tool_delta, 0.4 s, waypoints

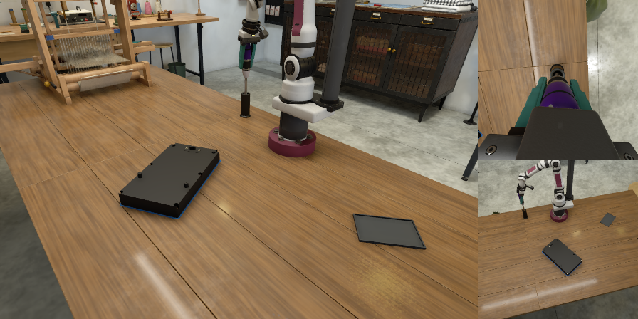R 29 314 1273, -11 98 18, 86 0 51, 35. Camera 538, 1 52 86, 100 -1 0

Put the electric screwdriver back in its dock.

R485500556500500500465
